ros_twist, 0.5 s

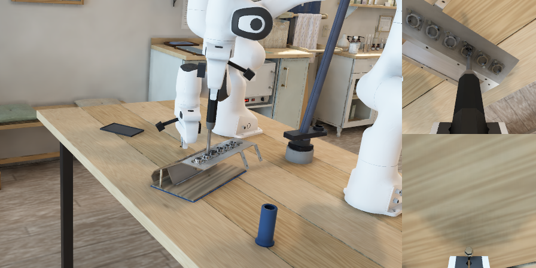R 371 -211 34, 1 2 -100, -33 -94 -2, 2. L 466 70 295, 1 -1 -100, 59 81 -1, 28. Camera 1229 1119 595, -54 -78 -31, -83 55 8

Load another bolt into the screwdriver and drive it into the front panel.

right_twist: {linear: {x: 0.017, y: -0.011, z: 0.069}, angular: {x: 0.34, y: 0.25, z: -1.23}}
right_gripper: {position: 0.000}
left_twist: {linear: {x: -0.003, y: -0.016, z: 0.062}, angular: {x: 0.00, y: 0.00, z: 0.00}}
left_gripper: {position: 0.000}
